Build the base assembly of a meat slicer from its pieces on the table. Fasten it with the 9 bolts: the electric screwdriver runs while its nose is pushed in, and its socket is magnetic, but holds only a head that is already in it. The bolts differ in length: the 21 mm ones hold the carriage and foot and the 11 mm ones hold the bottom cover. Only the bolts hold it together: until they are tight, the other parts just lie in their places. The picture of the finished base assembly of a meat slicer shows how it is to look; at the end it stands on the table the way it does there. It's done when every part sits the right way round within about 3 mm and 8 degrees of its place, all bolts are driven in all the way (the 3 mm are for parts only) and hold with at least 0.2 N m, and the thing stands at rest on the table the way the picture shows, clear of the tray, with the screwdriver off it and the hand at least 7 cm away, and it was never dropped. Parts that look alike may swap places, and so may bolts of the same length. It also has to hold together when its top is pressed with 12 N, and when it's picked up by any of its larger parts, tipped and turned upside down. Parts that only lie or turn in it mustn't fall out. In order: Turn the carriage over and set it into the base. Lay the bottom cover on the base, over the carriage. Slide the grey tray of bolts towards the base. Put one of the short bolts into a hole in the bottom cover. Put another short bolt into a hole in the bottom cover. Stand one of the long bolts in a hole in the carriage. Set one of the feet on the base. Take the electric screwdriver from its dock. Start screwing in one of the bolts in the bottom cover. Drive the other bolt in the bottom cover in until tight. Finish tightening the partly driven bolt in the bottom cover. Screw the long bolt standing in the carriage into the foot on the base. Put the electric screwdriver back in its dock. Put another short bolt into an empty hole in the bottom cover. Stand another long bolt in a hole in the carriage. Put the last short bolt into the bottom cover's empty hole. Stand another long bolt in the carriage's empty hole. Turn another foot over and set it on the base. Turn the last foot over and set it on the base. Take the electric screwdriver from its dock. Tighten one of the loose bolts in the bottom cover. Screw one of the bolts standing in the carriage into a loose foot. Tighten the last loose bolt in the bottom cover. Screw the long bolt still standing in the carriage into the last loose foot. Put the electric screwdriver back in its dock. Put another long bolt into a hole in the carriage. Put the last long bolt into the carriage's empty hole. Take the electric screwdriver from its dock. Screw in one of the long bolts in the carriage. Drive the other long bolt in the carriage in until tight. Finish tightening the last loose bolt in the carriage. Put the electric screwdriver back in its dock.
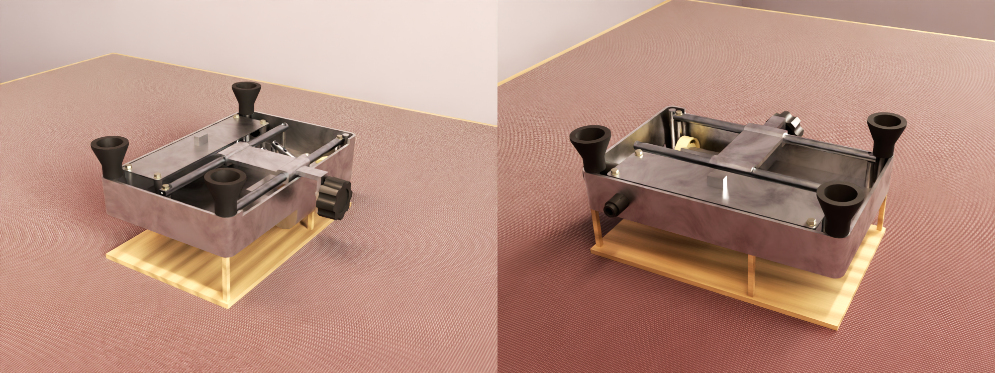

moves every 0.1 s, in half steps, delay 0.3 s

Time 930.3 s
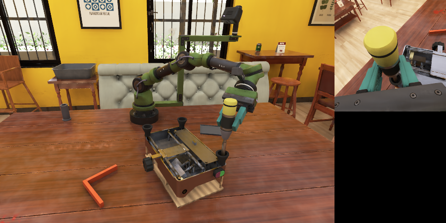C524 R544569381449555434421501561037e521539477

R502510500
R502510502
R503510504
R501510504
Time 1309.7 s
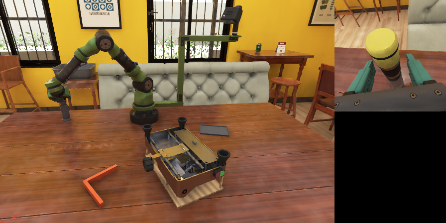C524 R353599513469556577593500538066e431519480

R500500498500500500462
hold
hold
hold
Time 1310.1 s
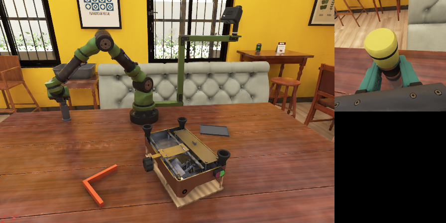C524 R353599513469556577593500538038e431519480

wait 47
R500498500
R500494500
R500484500
R500468500
R500452500
R500438500
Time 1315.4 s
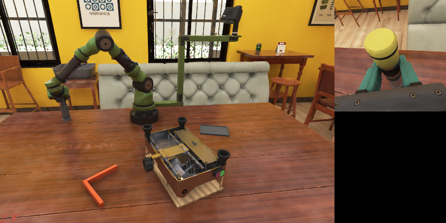C524 R353599513469556577592500538038e431519480

R500426500
R503418495
R511420486500496500500
R521428473502490500500
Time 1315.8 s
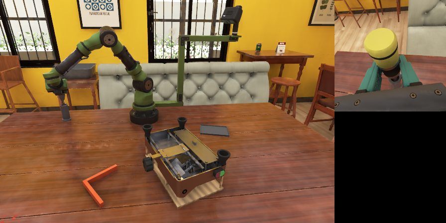C524 R353587513469556577593500538038e434515483

R531438457502486498500
R542446441502482498500
R550456431502478498500
R557464426502476498500
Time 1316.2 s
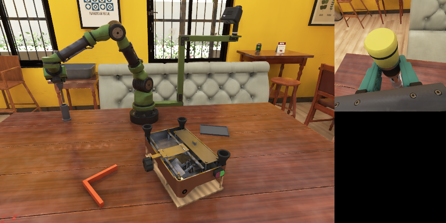C524 R356571508465556575590499543038e443509489

R561468425502476498500
R565474426502476498500
R568478428502476498500
R570480429502476498500
